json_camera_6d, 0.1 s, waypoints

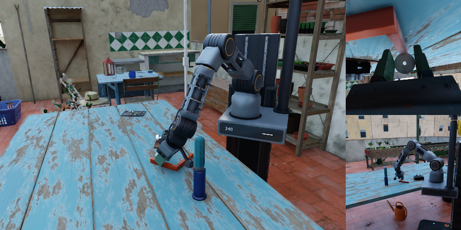R -40 174 979, -43 70 57, -56 29 -78, 37. Base. Camera 1277, -3 -95 -32
{"arm": {"position": [-0.040, 0.174, 0.979], "rotation": [0.711, 0.651, -0.265, -0.556, 0.289, -0.779], "gripper": 0.037}, "base": [0.000, 0.000, 0.000]}

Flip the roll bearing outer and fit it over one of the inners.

{"arm": {"position": [-0.040, 0.158, 0.975], "rotation": [0.717, 0.641, -0.273, -0.556, 0.291, -0.778], "gripper": 0.028}, "base": [0.000, 0.000, -0.001]}
